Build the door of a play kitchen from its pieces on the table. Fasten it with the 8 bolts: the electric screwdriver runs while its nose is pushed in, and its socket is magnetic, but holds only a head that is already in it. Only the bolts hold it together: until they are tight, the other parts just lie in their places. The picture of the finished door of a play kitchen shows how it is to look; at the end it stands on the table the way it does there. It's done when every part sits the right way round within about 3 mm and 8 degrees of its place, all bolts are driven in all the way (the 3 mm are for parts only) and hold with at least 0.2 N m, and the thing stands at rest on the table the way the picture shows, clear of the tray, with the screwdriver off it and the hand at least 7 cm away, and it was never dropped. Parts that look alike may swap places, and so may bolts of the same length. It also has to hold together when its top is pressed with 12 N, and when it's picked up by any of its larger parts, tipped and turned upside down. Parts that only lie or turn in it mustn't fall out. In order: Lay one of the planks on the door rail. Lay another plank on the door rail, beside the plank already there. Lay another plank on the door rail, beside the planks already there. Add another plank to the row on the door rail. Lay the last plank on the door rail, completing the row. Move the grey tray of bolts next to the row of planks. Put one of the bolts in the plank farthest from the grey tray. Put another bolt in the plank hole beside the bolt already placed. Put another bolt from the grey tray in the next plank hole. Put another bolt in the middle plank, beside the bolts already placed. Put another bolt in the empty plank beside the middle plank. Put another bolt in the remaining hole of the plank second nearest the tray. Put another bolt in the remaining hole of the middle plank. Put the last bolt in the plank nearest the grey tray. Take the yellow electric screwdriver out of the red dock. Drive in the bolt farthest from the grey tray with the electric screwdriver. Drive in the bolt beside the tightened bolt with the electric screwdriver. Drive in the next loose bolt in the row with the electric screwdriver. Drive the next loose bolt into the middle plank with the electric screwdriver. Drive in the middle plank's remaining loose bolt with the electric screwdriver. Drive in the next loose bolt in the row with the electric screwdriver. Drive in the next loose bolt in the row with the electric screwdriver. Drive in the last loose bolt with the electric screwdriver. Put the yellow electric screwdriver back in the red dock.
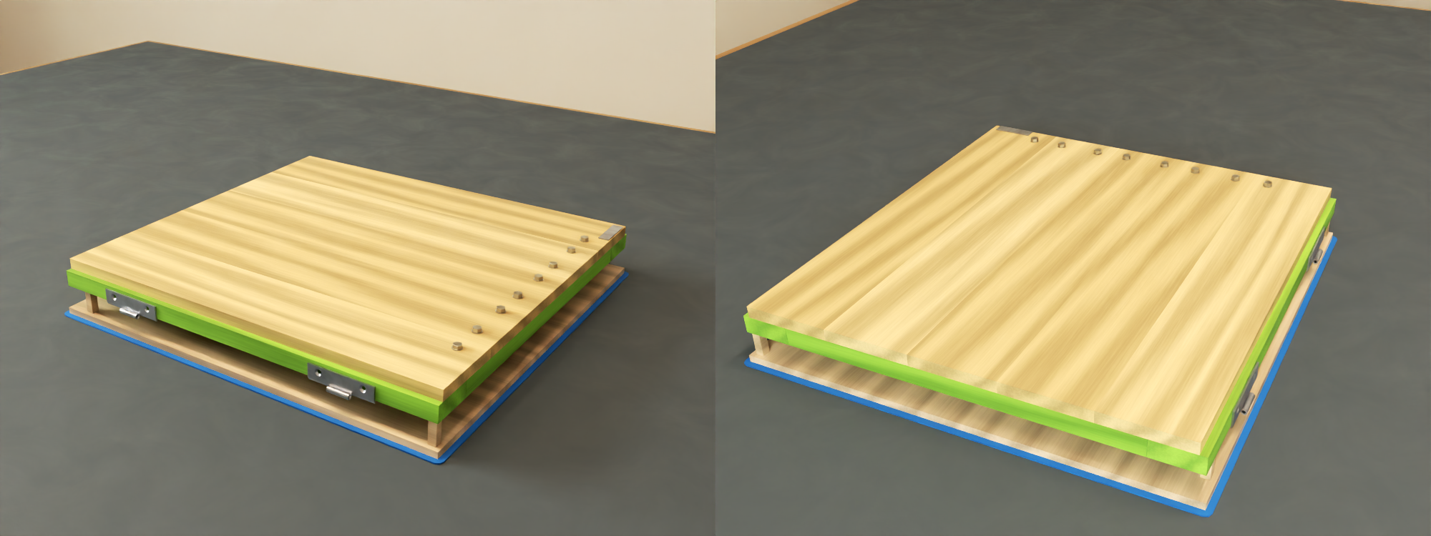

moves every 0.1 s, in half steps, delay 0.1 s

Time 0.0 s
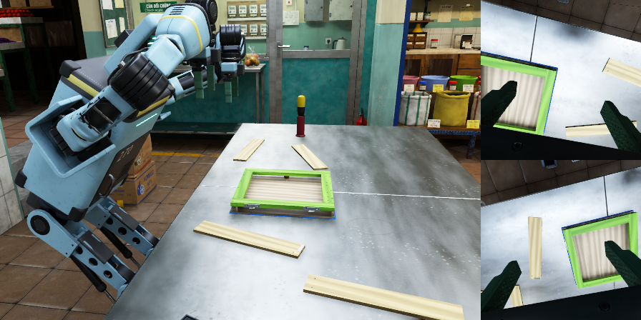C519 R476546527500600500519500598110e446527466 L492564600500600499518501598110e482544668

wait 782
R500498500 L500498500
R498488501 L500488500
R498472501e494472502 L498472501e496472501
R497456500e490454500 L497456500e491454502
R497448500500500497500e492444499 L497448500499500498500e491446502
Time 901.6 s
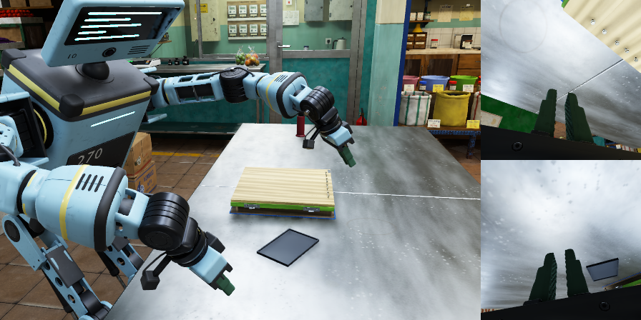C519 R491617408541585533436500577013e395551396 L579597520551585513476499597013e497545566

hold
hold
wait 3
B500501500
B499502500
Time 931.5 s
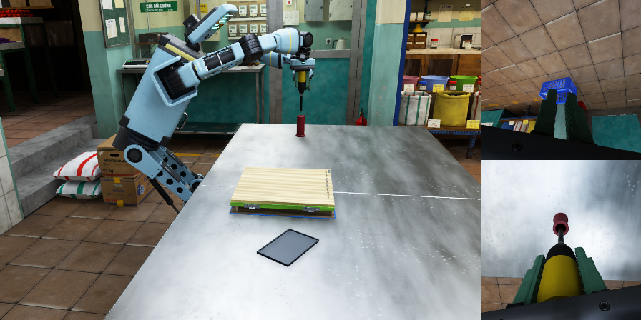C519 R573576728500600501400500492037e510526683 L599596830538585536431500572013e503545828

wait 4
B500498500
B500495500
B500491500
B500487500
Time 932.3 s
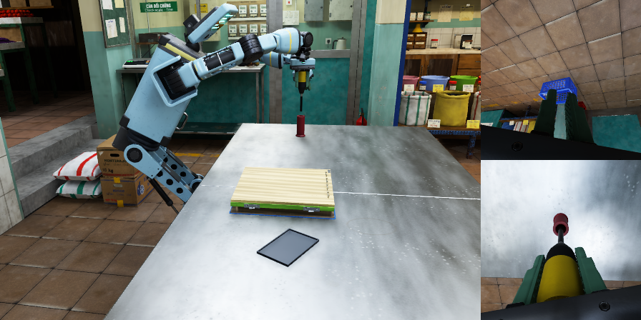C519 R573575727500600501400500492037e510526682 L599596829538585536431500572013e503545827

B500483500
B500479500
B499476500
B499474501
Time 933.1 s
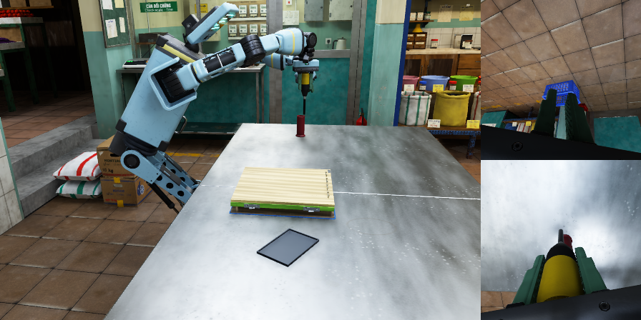C519 R574576708500600501400500492037e512526663 L600596810538585536431500572013e504545807

B499463500
B500463500
B500462501
B500462501
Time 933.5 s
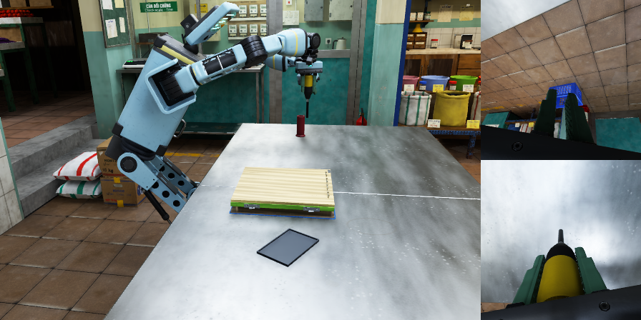C519 R575575692500600501400500492037e513526647 L601596793538585537431500572013e505545791

B499463500
B499463500
B499464501
B500466501
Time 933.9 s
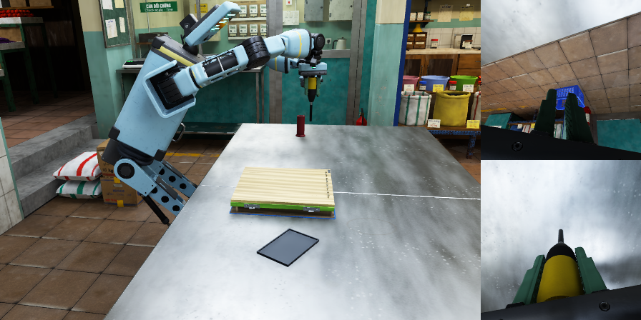C519 R576575675500600501400500492037e514526630 L602596777538585537431500572013e506545775

B500469500
B500471500
B500473500
B500476500
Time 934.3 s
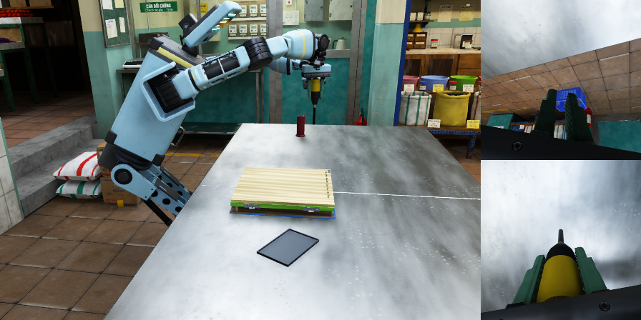C519 R578576661500600501400500492037e515526616 L603596763537585537431500572013e507545761

B499479500
B499483500
B500486500
B500490500
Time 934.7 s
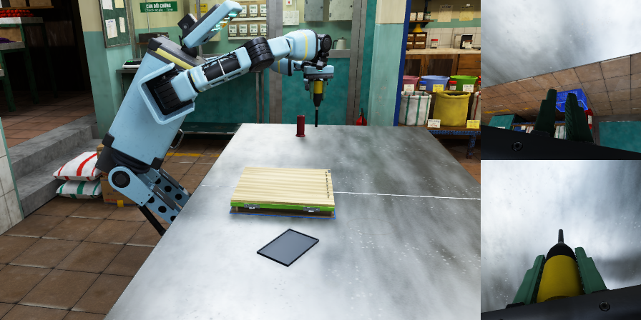C519 R578576652500600501400500492037e515526607 L603596754537585537431500572013e507545751

B500494500
hold
hold
hold
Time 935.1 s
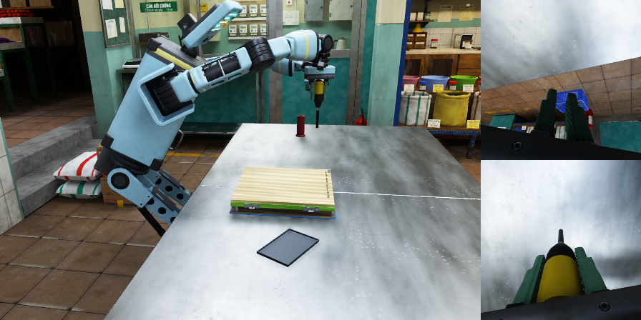C519 R578576649500600501400500492037e516526604 L603596751537585537431500572013e508545748

hold
hold
hold
hold
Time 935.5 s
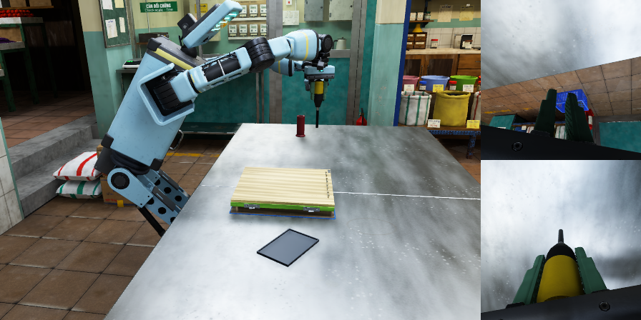C519 R578576649500600501400500492037e516526604 L603596751537585537431500572013e508545749

hold
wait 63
R500498493500496500500
R498500481500490500500
R497500462500482500500
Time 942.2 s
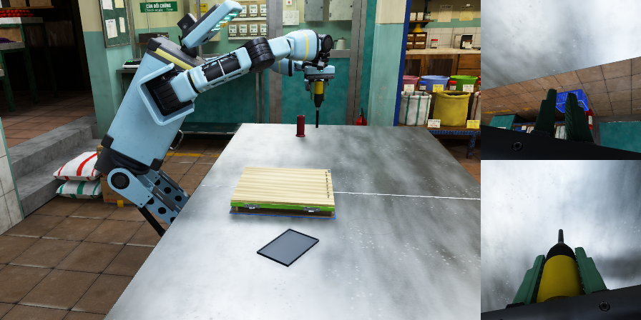C519 R578576649500600501400500491037e516526604 L603596751537585537431500572013e508545749

R495502444500474500500
R492502423500464500500
R492504410500458500500
R493504405500456500500
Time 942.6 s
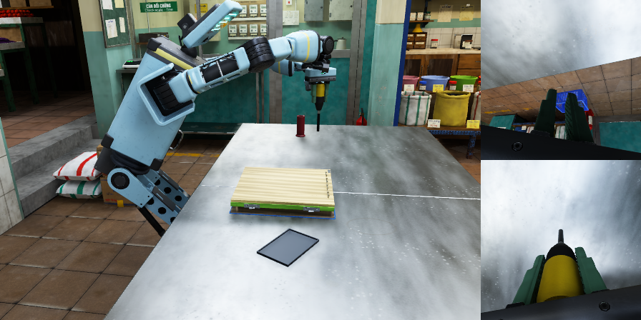C519 R577577637500600500404500471037e515525591 L603596751538585537431500572013e508545749

R490506404500454500500
R489504406500454500500
R490506404500454500500
R492506406498454501500
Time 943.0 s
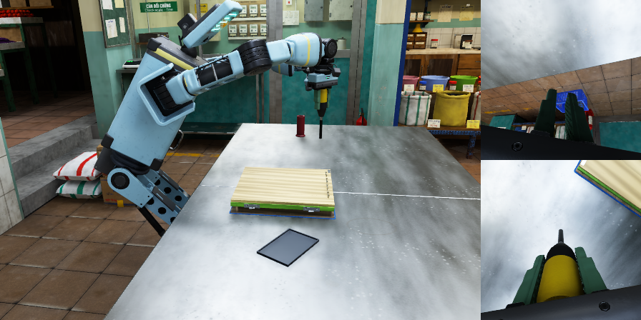C519 R576578616500600500420500441037e511526573 L603596751538585537431500572013e508545749

R492508406498456501500e475508444
R493506405500454500500
R492504406500454500500
R492506410500456500500
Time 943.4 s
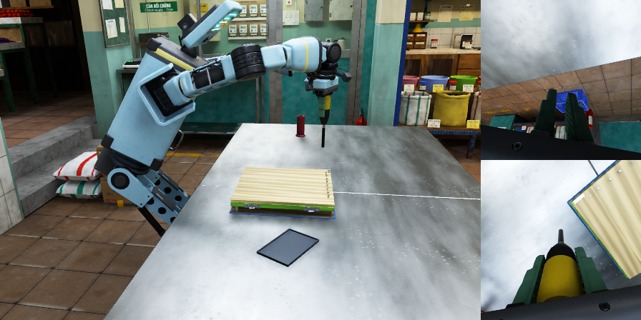C519 R574580595500600500445500416037e506529560 L603596751537585537431500572013e508545749

R493508415500458500500
R495512426500464500500
R497516442500472500500
R497514467498484501500
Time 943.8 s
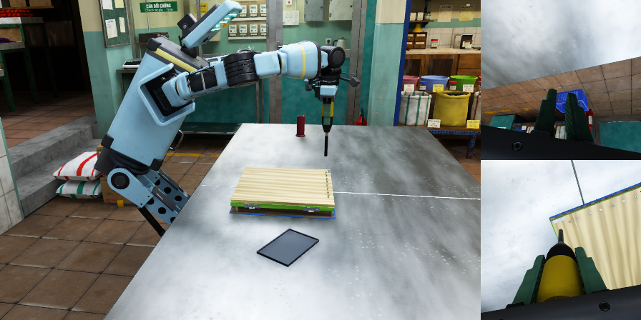C519 R573583576500600500473500404037e500533550 L603596751538585537431500572013e508545749

R499512486498492501500
R499506496
hold
hold
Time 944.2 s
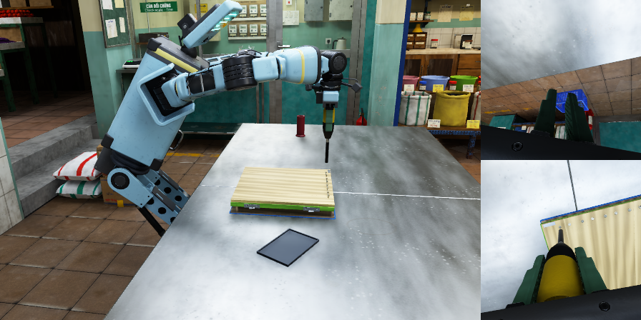C519 R573586571499600499482499402037e500534548 L603596751537585537431500572013e508545749

hold
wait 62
R501504502
R500512503
R500522503
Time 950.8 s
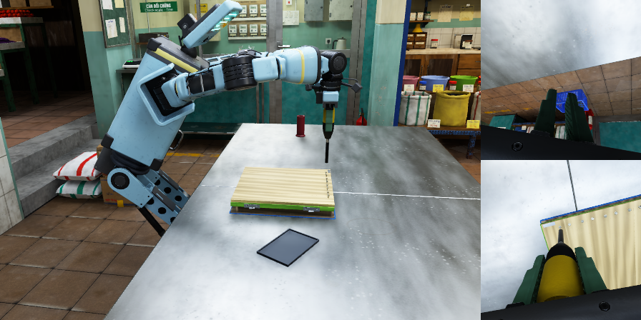C519 R573586571499600500481499402037e500535548 L603596751538585537431500572013e508545749

R500530503e500506497
R501528502
R500516500
R498508501
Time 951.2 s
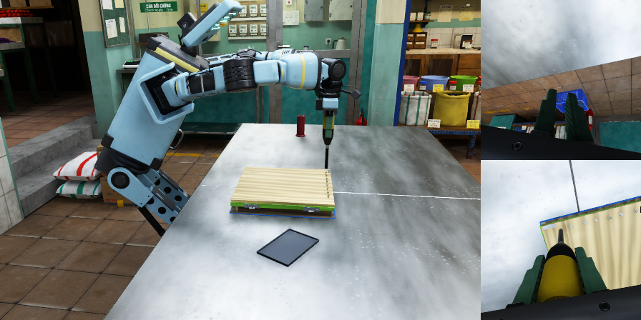C519 R573592572499600500481499402037e500536548 L603596751538585537431500572013e508545748

hold
hold
hold
hold
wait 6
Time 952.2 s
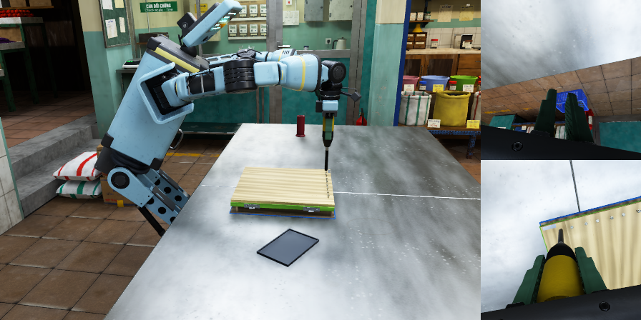C519 R573593572499600500481499402037e500537548 L603596751537585537431500572013e508545748

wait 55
R499502498
R499508498
R499512498
R500512500
R500514500
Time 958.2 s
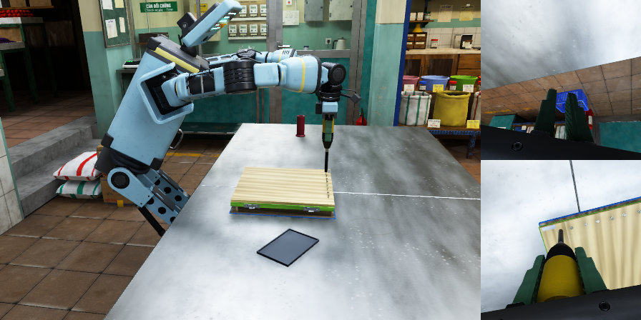C519 R573594572499600500481499402037e500537547 L603596751538585537431500572013e508545748

hold
R500512500
hold
R499512498
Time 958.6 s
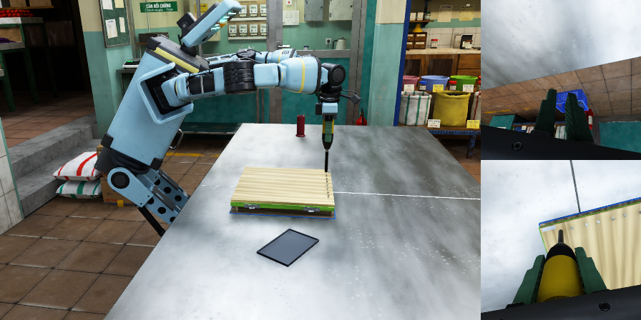C519 R573595572500600499481499402037e500538547 L603596751538585537431500572013e508545748

hold
R500512500
R500512500
R500512500
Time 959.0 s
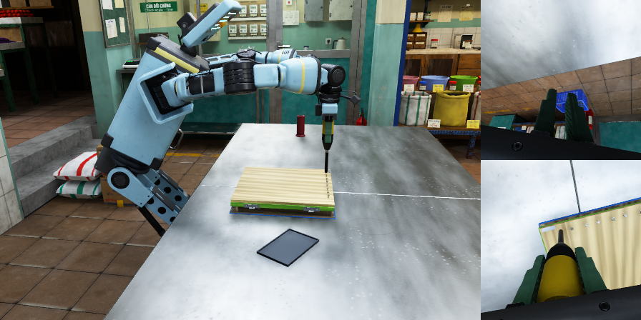C519 R573596572500600499481499402037e500538547 L603596751538585537431500572013e508545748

R500512500
R500514500
hold
hold
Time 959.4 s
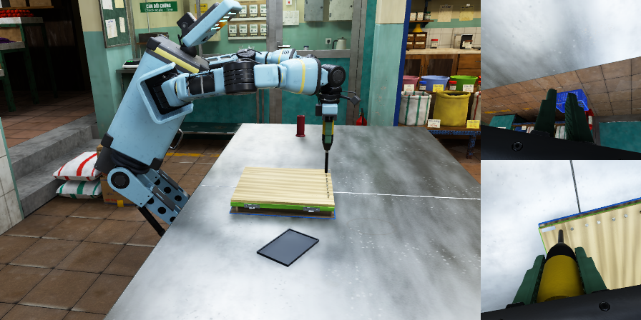C519 R573596572500600499481499402037e500538548 L603596751538585537431500572013e508545748

R499514498
hold
hold
R500514500
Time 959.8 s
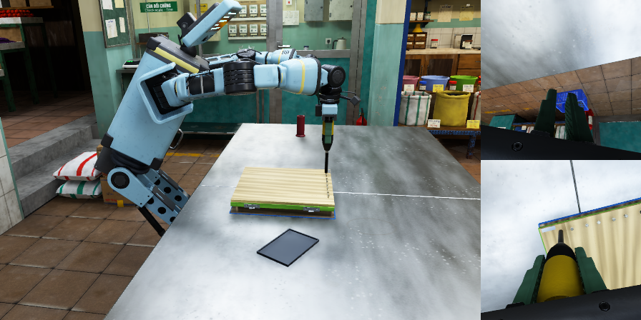C519 R573596572500600499481499402037e500538547 L603596751538585537431500572013e508545748

hold
hold
hold
R499514498
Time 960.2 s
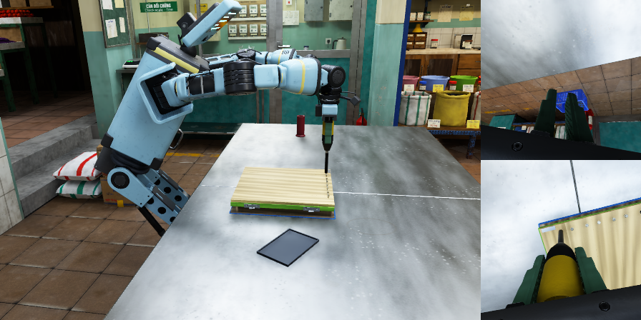C519 R573596572500600499481499402037e500538547 L603596751538585537431500572013e508545748

hold
R500514500
R500514500
hold
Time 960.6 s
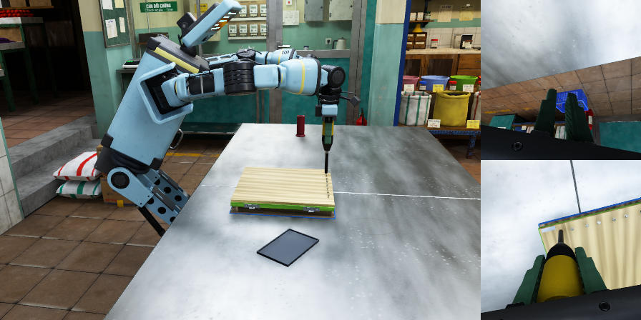C519 R573597572500600499481499402037e500538547 L603596751538585537431500572013e508545748

hold
R499514498
hold
R500514500
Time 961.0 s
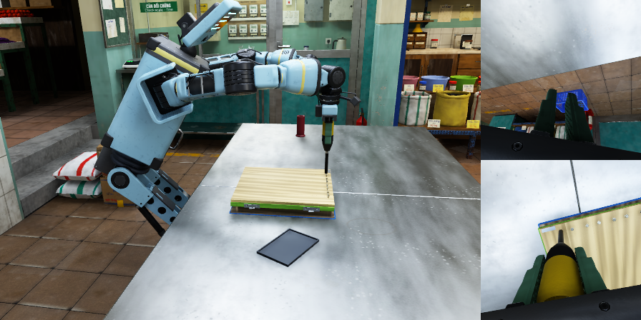C519 R573597572500600499481499402037e500538547 L603596751538585537431500572013e508545748

R500514500
hold
hold
R499514498
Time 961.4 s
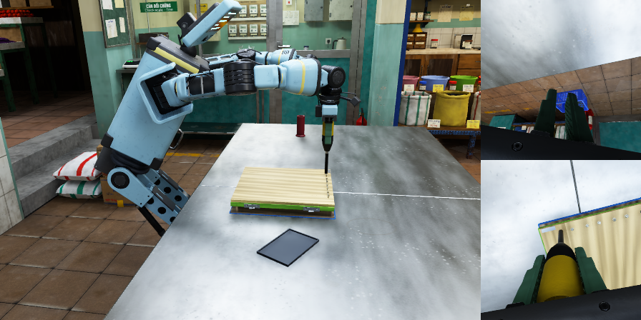C519 R573597572500600499481499402037e500538547 L603596751538585537431500572013e508545748

hold
R500514500
R500514500
hold
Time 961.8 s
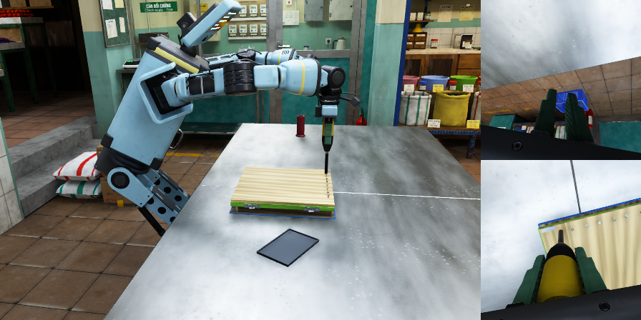C519 R573597572500600499481499402037e500539547 L603596751538585537431500572013e508545748

hold
R499514498
hold
R500514500
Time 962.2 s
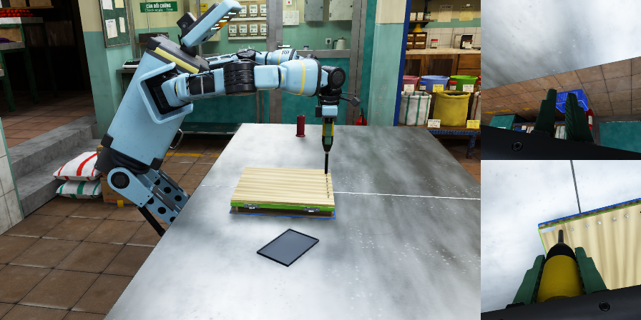C519 R573597572500600499481499402037e500539547 L603596751538585537431500572013e508545748

R500514500
hold
hold
hold
